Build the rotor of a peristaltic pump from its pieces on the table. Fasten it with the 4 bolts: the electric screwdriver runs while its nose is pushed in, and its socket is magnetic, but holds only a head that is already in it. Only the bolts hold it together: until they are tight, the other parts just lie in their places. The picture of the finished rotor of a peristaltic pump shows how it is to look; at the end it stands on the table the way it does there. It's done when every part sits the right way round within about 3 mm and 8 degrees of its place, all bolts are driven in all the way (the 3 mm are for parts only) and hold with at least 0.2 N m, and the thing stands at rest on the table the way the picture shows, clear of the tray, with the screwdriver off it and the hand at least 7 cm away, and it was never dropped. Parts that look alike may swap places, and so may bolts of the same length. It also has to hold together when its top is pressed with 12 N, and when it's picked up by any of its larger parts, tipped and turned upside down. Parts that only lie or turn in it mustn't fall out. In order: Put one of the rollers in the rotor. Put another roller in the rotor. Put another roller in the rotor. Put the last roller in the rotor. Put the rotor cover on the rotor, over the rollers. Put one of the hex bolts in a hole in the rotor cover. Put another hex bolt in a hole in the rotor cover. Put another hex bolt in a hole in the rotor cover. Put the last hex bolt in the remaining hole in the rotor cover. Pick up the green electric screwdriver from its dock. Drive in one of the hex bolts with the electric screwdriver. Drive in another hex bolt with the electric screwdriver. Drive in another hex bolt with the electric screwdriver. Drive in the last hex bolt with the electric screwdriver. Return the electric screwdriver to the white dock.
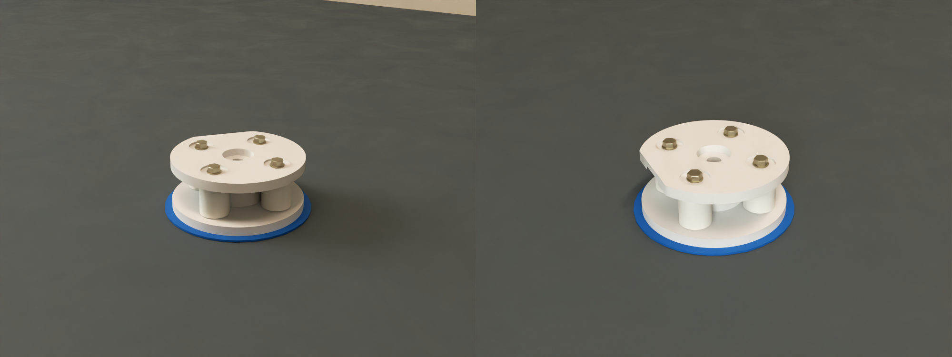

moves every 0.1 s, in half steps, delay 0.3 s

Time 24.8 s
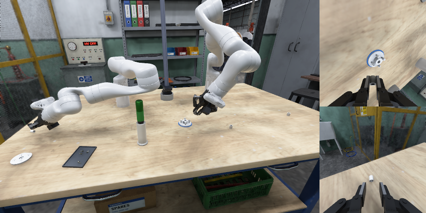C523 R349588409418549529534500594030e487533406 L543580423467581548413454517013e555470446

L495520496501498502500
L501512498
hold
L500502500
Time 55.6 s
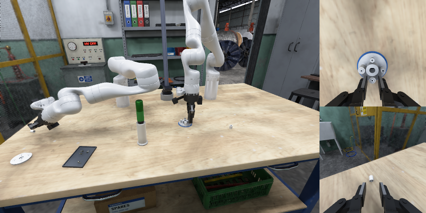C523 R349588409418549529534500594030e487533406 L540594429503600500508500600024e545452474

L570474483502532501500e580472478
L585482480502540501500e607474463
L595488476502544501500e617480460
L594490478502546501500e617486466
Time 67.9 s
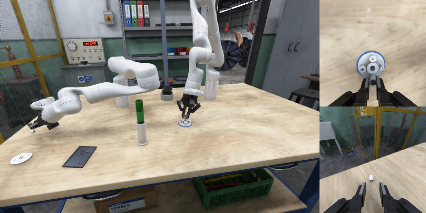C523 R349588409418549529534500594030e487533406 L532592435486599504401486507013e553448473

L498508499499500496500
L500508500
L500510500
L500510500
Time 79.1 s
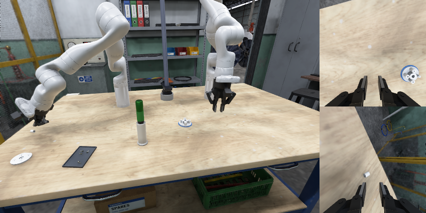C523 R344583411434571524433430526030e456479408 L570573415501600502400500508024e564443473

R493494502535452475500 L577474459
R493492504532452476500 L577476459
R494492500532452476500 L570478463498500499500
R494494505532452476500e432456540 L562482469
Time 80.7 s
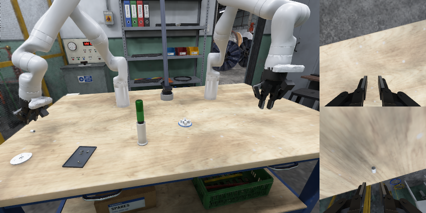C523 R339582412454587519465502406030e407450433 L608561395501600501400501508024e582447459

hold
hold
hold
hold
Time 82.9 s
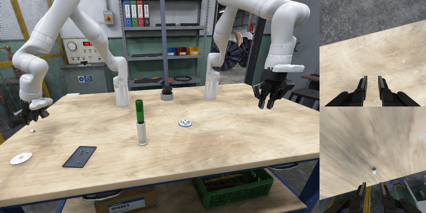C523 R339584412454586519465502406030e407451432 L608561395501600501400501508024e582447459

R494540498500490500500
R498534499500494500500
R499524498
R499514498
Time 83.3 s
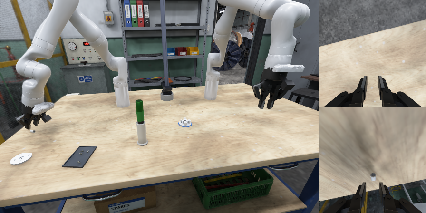C523 R337590412453586516471502404030e406455428 L608561395501600501400501508024e582447460

R499508502
R500504500
hold
hold
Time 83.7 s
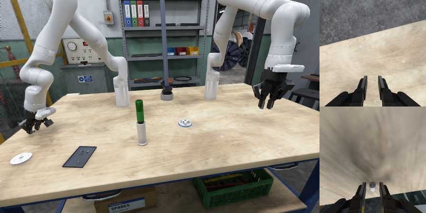C523 R337596412452587515474502404030e405459424 L608561395501600501400501508024e582447460

R500502500500500500470
hold
hold
hold
hold
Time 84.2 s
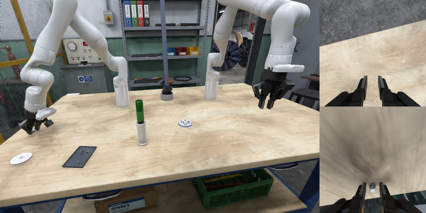C523 R337596412452586515474502403030e406459424 L608561395501600501400501508024e582447460

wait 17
R499500502
R499494502
R499482502
R500464500
R506450502501500498500
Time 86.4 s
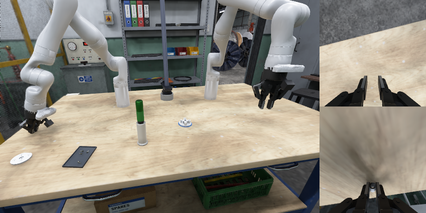C523 R337596412452586515474502403013e406459424 L608561395501600501400501508024e582447460

R516438501499500496500
R527426500500500492500
R541420502501502490500
R551416503502502486500
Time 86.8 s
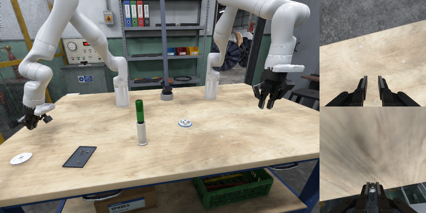C523 R337590413452587515474502403013e406454429 L608561395501600501400501508024e582447459

R557414505500502485500
R559414505501502484500
R561416506501502484500
R559414505503502484500
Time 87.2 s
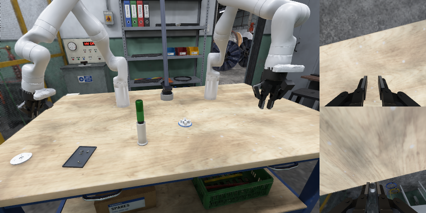C523 R346573413458590515474504403013e407442445 L608561395501600501400501508024e582447459

R558414507503502484500
R561414504501502484500
R561418504501502484500
R565428505503502482500
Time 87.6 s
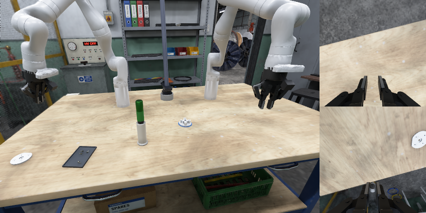C523 R358554414468593515474506404013e412433460 L608561395501600501400501508024e582447459

R575444506502502480500
R586460505503502478500
R597478504501502475500
R605492505502502473500
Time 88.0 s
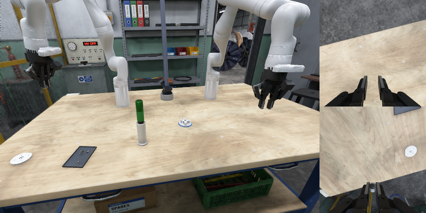C523 R371537415479597516474510404013e417429471 L608561395501600501400501508024e582447459

R608498508502504473500
R608500508502502473500
R608502510502502471500
R610502508502502471500
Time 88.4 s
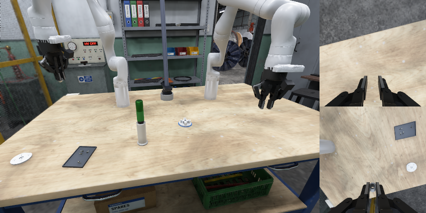C523 R391531417495599516474514404013e420428475 L608561395501600501400501508024e582447459

R610500508500502471500
R610500508500504473500
R608500508500504473500
R608500508502502471500
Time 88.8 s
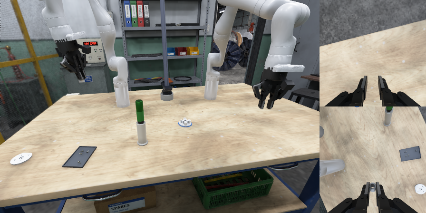C523 R414531418514597517476520405013e422427477 L608561395501600501400501508024e582447459

R610498508502502471500
R612500511502502471500
R610500510500502471500
R608498508500504471500
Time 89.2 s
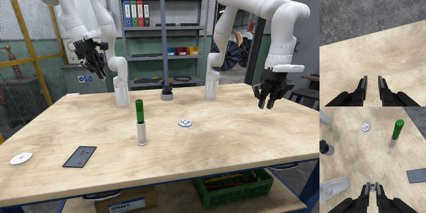C523 R437531420533593517479525406013e423427479 L608561395501600501400501508024e582447459

R608498508500504473500
R608500508502502473500
R608500508502502471500
R608498508500504471500
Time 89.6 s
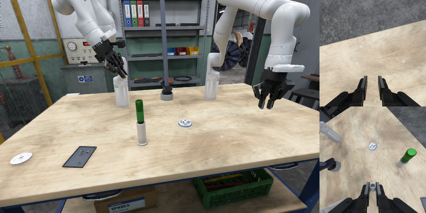C523 R461531422551584517483530406013e424427478 L608561395501600501400501508024e582447459

R608498508500504473500
R608498508502504473500
R608498510502502471500
R606500509500504473500
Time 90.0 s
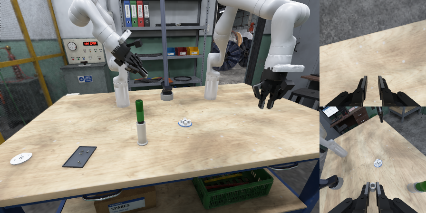C523 R484531423567572517488534407013e424428474 L608561395501600501400501508024e582447460

R602506510502504473500
R591518511501504477500
R569536506501504482500
R547558504502502488500
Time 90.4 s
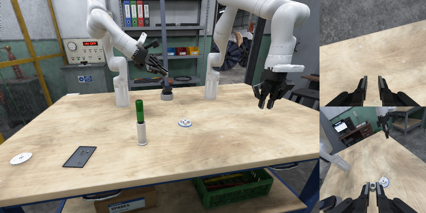C523 R507531425579558517493536407013e424430466 L608561395501600501400501508024e582447460

R525582501500502492500
R508598500
R500606500
R500608500
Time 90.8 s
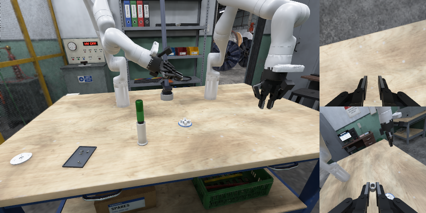C523 R523538426587547517497538407013e424436450 L608561395501600501400501508024e582447460

R499608502
R498604501
R499598502501500502500
R500586500504500501500
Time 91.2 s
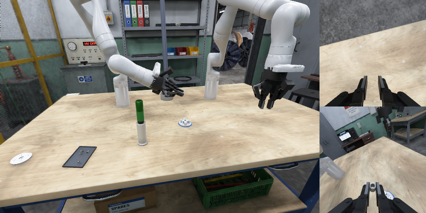C523 R524559426588545516498538407013e423452427 L608561395501600501400501508024e582447460

R500568500
R498548499504502501500
R498530499
R499516498502500501500
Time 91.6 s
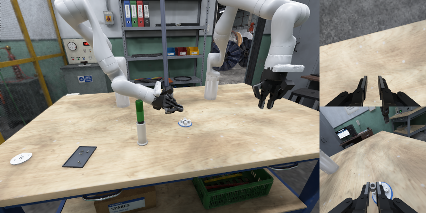C523 R524580427588545517498539408013e424471410 L608561395501600501400501508024e582447460

hold
hold
R500500500
hold
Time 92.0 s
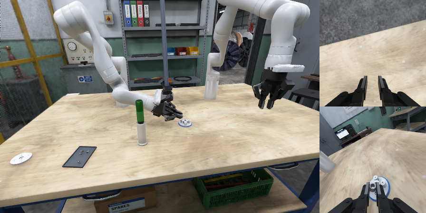C523 R524588427588545518497541409013e424479405 L608561395501600501400501508024e582447460

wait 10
R500502500
R501506498499500502500
R499512498
R499512498501500502500
R498512499501500502500
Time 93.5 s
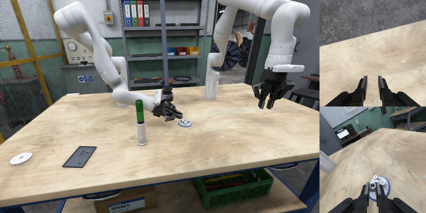C523 R524588427588545518497541409013e424479405 L608561395501600501400501508024e582447460

R500510500
R500510500499502502500
R500508500
hold
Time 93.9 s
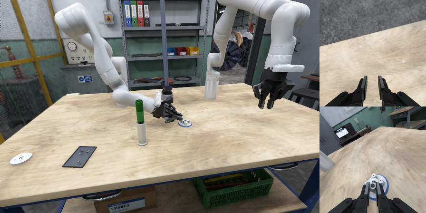C523 R524590426587546518497541409013e425480404 L608561395501600501400501508024e582447460

R499502502
R501502504e494506498
R500502506
hold
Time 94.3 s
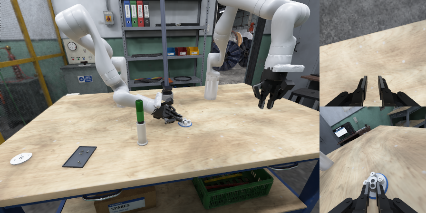C523 R524592426587547517496541409013e426481404 L608561395501600501400501508024e582447460

R502500509494498500500e514494502
R501500511483498501500e533484508
R502500513480498502500e553476512
R502504515487496502500e585472517
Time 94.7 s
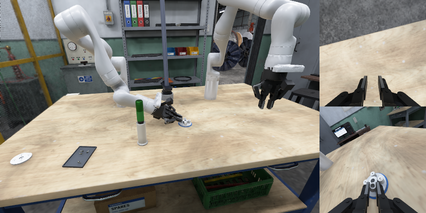C523 R524592426587547516495541409013e425482403 L608561395501600501400501508024e582447460

R500504515489496503500e612470523
R500504513491496503500e628474532
R500506515493498504500e639486538
R500504513491498502500e643498545
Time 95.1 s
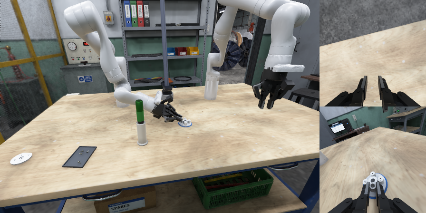C523 R524592427586549510495528404013e436477406 L608561395501600501400501508024e582447459

R501504511491496503500e645510552
R501504511491496503500e643522558
R502502509489498503500e640538561
R500502508489498501500e624550559
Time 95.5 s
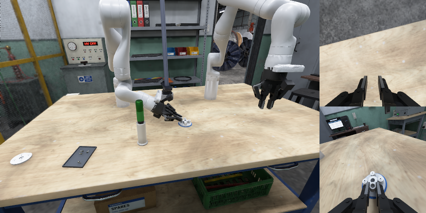C523 R524592428586550505494519402013e463474413 L608561395501600501400501508024e582447459

R500502506487498500500e608554556
R500504506487500502500e595558552
R501506504487498502500e582560548
R501508502491498502500e553550531
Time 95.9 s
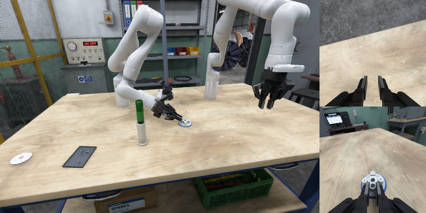C523 R524592428586552501495510401013e492481425 L608561395501600501400501508024e582447459

R500508500
R501508498
R502508499
R500510500
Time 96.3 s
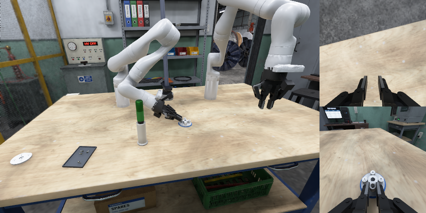C523 R524593428585553496495501400013e508492435 L608561395501600501400501508024e582447459

R500510500e509522498
hold
hold
R500502500500500500500
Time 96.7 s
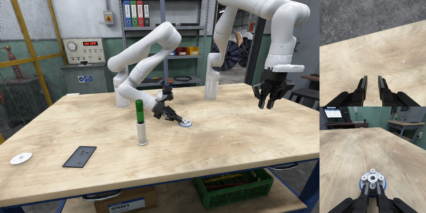C523 R524595428585553496495501400013e509494434 L608561395501600501400501508024e582447459

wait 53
R500502500500500500514
R500502500500500500511
hold
hold
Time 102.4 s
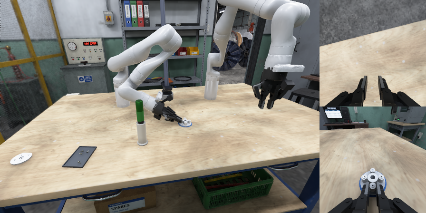C523 R524596428585552496495501400013e510496434 L608561395501600501400501508024e582447460

hold
R500500500
hold
R500494500
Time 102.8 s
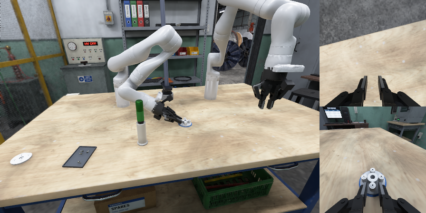C523 R524596428585552496495501400024e510497434 L608561395501600501400501508024e582447460

R500484500
R500472500
R496464499502500501540
R482464497505502504540
R462468495506506506540
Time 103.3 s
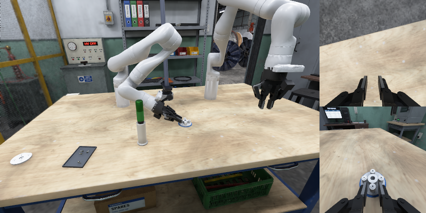C523 R524594428585552496495501400024e510495434 L608561395501600501400501508024e582447460

R439478494512508510533
R421488491517510512500
R405494488521514515500e448474463
R398498490522514517500
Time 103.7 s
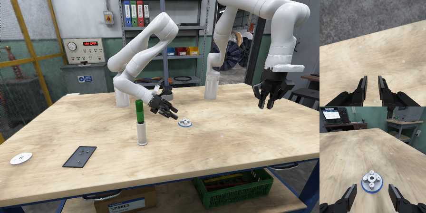C523 R518586428584555496492505400073e506485436 L608561395501600501400501508024e582447459

R397500490522514517500
R395502489520516517500e442484464
R395502489520516517500
R395500487522516517500
